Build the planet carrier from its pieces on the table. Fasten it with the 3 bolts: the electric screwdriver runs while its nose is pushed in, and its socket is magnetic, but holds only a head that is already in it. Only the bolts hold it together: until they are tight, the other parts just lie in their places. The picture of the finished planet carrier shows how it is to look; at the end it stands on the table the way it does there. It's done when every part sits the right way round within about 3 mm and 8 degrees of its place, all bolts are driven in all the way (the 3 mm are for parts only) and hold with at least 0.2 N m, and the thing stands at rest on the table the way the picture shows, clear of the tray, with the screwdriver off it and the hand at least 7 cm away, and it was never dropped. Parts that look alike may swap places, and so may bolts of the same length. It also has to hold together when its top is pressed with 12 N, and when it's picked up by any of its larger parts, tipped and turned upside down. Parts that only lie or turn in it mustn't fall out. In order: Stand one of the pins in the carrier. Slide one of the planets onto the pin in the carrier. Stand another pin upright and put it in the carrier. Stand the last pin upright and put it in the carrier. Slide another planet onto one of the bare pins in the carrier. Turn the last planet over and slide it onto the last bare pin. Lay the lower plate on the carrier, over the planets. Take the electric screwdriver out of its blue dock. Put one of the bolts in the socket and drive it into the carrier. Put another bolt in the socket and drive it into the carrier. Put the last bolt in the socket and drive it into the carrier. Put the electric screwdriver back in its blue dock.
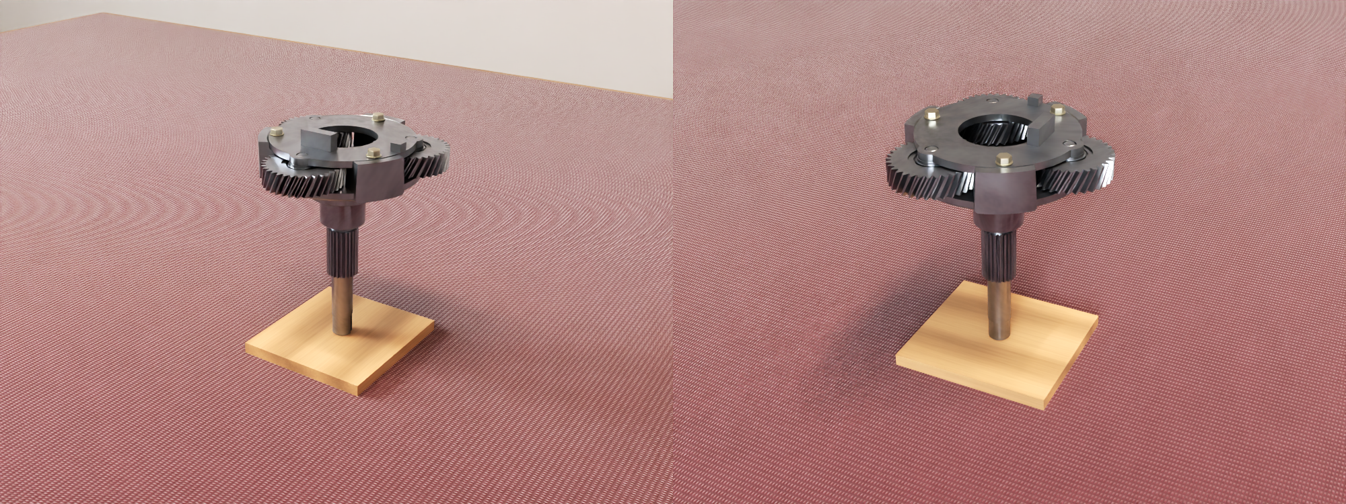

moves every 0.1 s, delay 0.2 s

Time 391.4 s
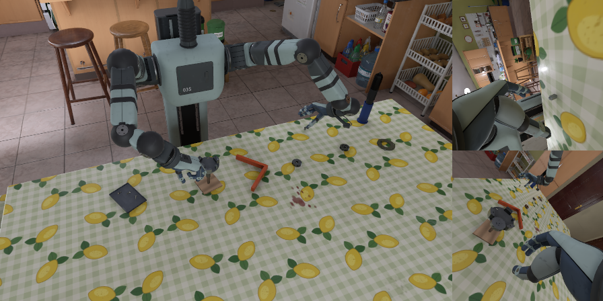C543 R474685414499600500595500532031t512518605i520561606m505561605r492534556e426613459 L585710524428569490516503401062t513493606i520420607m505419606r492466554e569626515

L496496501502507489500t500511498i501501498m500503499
L497496501501507488500t499512499i501504498m500506500r500500503
L497496500501507488500t499515500i501501498m500502500
L497496500501507488500t500500499i500493499m500501500
L497496501500507488500i500494499m500502500
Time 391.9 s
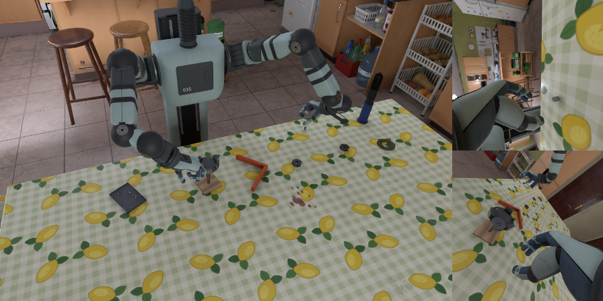C543 R474685414499600500595500532031t512518605i520561606m505561605r492534556e426613459 L584708524444583501503504400043t513487605i520432606m505432605r492466554e563617515

L497496501499507488500t500496500i500499499m500505500
L498496500499507487500t500496500i500507500
L498495500498508486500t500496500i500509500m500505500
L498495500497509484500t500496500i500511500m500505500
L498495500496509482500i500511500m500505500
